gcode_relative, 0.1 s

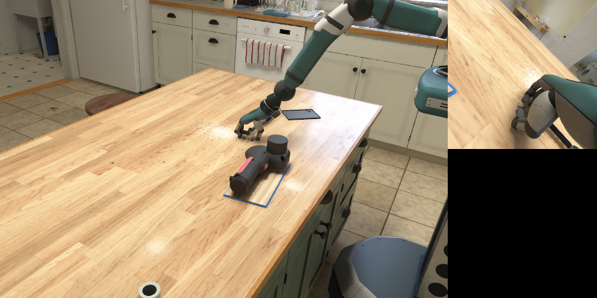R 655 233 -5, -4 6 -100, 97 25 -2, 7, tips 17 31 106, 18 62 107, 6 44 74. Base. Camera 78 1395 653, 45 -76 -47, -85 -53 4

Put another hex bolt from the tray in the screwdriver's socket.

G91 G1 X0.0 Y0.0 Z0.0 A0.0 B0.0 C0.0 S7.2
